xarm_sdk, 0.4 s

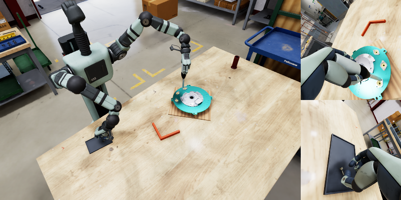R 430 -200 26, 0 -1 -100, -71 -71 0, 4, tips 14 27 91, 15 51 92, 5 37 62, -9 34 55. L 484 449 212, 1 -4 -100, -82 57 -3, 27, tips 12 -19 105, 19 -59 105, 5 -59 106, -9 -37 47. Base. Camera 1124 -329 983, -56 41 -72, 65 75 -7
right.set_servo_cartesian([429.9, -200.3, 26.2, 179.8, -0.4, -45.0])
right.set_gripper_position(46)
right.move_thumb(14.5, 27.2, 90.8)
right.move_index(15.0, 51.4, 91.8)
right.move_middle(5.4, 36.7, 62.3)
right.move_ring(-8.8, 34.0, 55.2)
left.set_servo_cartesian([483.6, 448.9, 211.8, -178.2, -1.6, -125.1])
left.set_gripper_position(283)
left.move_thumb(11.9, -19.4, 104.6)
left.move_index(19.2, -59.0, 104.8)
left.move_middle(4.8, -58.6, 105.6)
left.move_ring(-8.5, -36.5, 46.7)
base.move(0.0, 0.0, 0.0)

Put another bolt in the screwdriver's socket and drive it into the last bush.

right.set_servo_cartesian([429.8, -200.4, 26.3, 179.9, -0.4, -45.0])
right.set_gripper_position(49)
right.move_index(14.9, 51.6, 91.9)
right.move_middle(5.4, 36.9, 62.2)
right.move_ring(-8.8, 34.0, 55.3)
left.set_servo_cartesian([483.5, 450.0, 211.1, -178.2, -1.6, -125.1])
left.set_gripper_position(124)
left.move_thumb(14.6, -48.4, 94.5)
left.move_index(17.6, -45.1, 100.8)
left.move_middle(4.4, -42.9, 99.6)
left.move_ring(-8.5, -36.2, 46.9)
base.move(0.0, 0.1, 0.0)
